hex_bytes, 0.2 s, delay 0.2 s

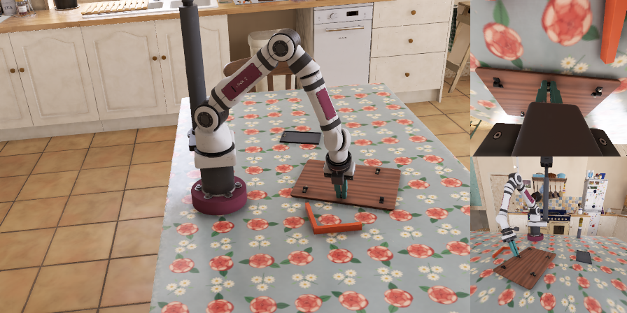R 265 793 1257, 15 92 36, -93 1 36, 6. Camera 819, -3 46 89, 100 7 0

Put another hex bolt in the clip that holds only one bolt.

802808801800800800FFA
